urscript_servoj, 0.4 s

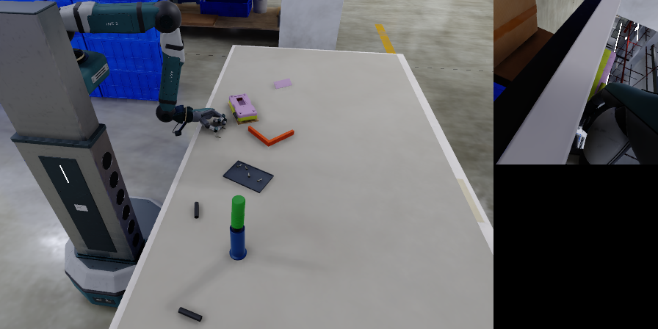R joints 71 83 112 -92 -73, 198 -488 769, -31 -88 -36, 93 -36 9, 6, tips 18 32 106, 18 63 108, 7 43 74. Torso joints 710. Base. Camera -902 -732 1551, 74 10 -66, 14 -99 0
servoj([1.2405, 1.4427, 1.9627, -1.5992, -1.2754])
rq_move(239)
set_thumb([0.018, 0.032, 0.106])
set_index([0.018, 0.063, 0.108])
set_middle([0.007, 0.043, 0.074])
set_torso([0.710])
set_base([0.000, 0.000, 0.0000])

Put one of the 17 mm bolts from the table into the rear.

servoj([1.2409, 1.4577, 1.9467, -1.5978, -1.2754])
set_base([0.000, 0.000, 0.0001])
